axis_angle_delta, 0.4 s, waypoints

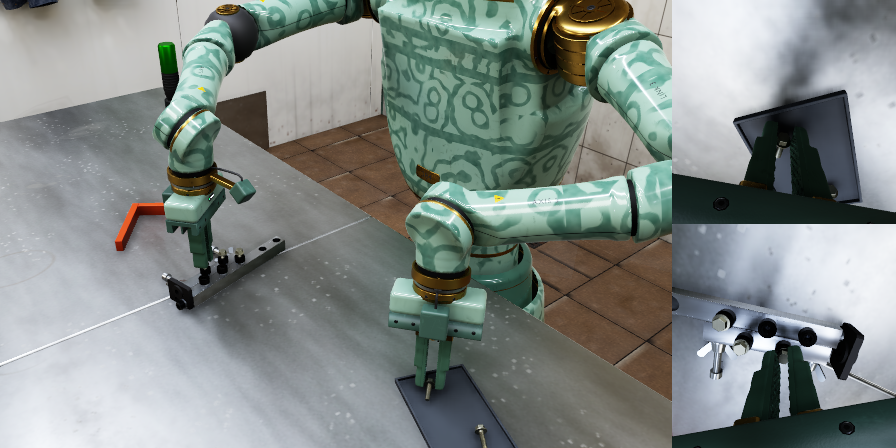R 601 -32 53, 0 0 -100, 76 65 0, 9. L 480 341 19, 13 12 -98, -62 78 1, 13. Base. Camera 951 761 613, -52 -68 -51, -79 61 0

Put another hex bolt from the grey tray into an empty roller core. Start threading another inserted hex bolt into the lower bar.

right position: 0.0 0.0 -0.3; rotation: 0.00 0.00 -1.00 49.8; gripper: 0.7
left position: 0.5 -1.1 2.7; rotation: -0.53 0.57 0.63 3.1; gripper: 0.8
base: 0.0 0.0 0.0
